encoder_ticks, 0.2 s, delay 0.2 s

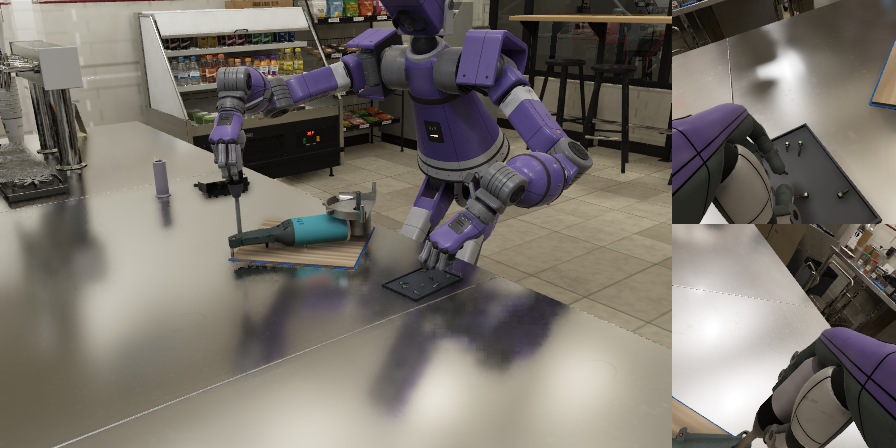R joints 102 31 -55 72 67 -69 4, 681 -128 201, 2 7 -100, 87 50 5, 29, tips 15 24 124, 23 67 126, 6 69 124, -10 43 55. L joints 49 50 -13 88 74 -62 -5, 540 315 35, -7 -31 -95, -97 25 -1, 5, tips 17 -33 106, 18 -61 108, 6 -43 74, -10 -40 66. Torso joints 376. Base. Camera 1572 925 572, -72 -61 -34, -64 77 -2
3214,2398,1426,2866,2808,1263,2088,29,15,24,124,23,67,126,6,69,124,-10,43,55,2606,2619,1898,3054,2887,1339,1986,5,17,-33,106,18,-61,108,6,-43,74,-10,-40,66,376,0,0,2048

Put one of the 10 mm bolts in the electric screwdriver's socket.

3222,2397,1428,2870,2810,1251,2093,14,19,53,114,21,51,121,6,56,119,-10,44,55,2604,2620,1899,3056,2888,1340,1986,5,17,-33,107,18,-61,108,6,-43,74,-10,-40,66,376,0,0,2048
